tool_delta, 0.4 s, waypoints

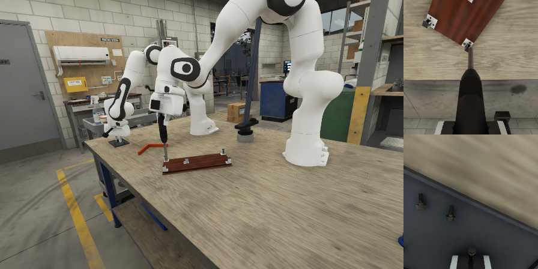R -596 392 1234, 0 100 -1, -92 0 39, 4. L -171 173 756, -21 96 -18, 66 0 -75, 28. Camera 1168, -2 30 95, 100 7 0

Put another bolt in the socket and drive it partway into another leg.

R500500500500500500496 L500500499500500500472
